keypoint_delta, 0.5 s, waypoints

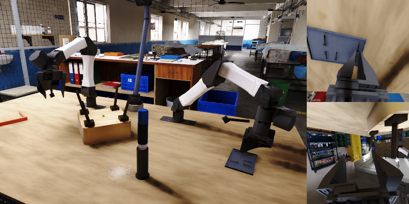R -463 282 965, 51 41 -76, 80 9 59, 74. L 368 439 766, -7 100 4, 49 0 87, 11. Camera 1220, 0 30 95, 100 -2 0

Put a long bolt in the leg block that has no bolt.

R500500500 L498500495500501501500501501
